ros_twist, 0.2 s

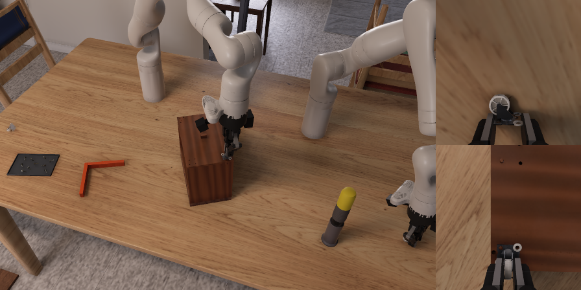R 451 113 219, 2 -4 -100, -85 -53 1, 8. L 444 670 32, 1 20 -98, -87 48 9, 24. Camera 1150 309 967, -67 -22 -71, -32 95 1

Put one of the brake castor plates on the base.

right_twist: {linear: {x: 0.002, y: 0.000, z: -0.001}, angular: {x: 0.00, y: 0.00, z: 0.00}}
right_gripper: {position: 0.023}
left_twist: {linear: {x: 0.000, y: 0.000, z: 0.000}, angular: {x: 0.00, y: 0.00, z: 0.00}}
left_gripper: {position: 0.014}
